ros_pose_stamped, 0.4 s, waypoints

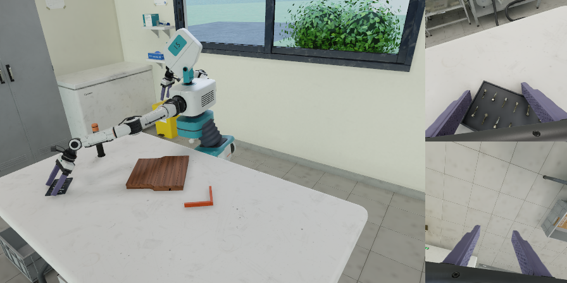R 459 -221 143, 34 0 -94, 0 100 0, 66. L 350 930 18, 27 59 -76, 92 -40 1, 105. Base. Camera -1022 1663 875, 44 -78 -44, -88 -47 -4
right_pose: {position: {x: 0.4590, y: -0.2212, z: 0.1429}, orientation: {x: -0.001, y: 0.985, z: 0.001, w: 0.174}}
right_gripper: {position: 0.0664}
left_pose: {position: {x: 0.3496, y: 0.9301, z: 0.0181}, orientation: {x: -0.785, y: -0.514, z: -0.291, w: 0.186}}
left_gripper: {position: 0.1054}
base: {forward: 0.0000, left: 0.0000, turn_left: 0.000}

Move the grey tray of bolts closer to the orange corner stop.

right_pose: {position: {x: 0.4589, y: -0.2213, z: 0.1429}, orientation: {x: -0.001, y: 0.985, z: 0.001, w: 0.174}}
left_pose: {position: {x: 0.3390, y: 0.8929, z: 0.0151}, orientation: {x: -0.787, y: -0.514, z: -0.287, w: 0.183}}
left_gripper: {position: 0.1044}
base: {forward: 0.0000, left: 0.0001, turn_left: 0.000}
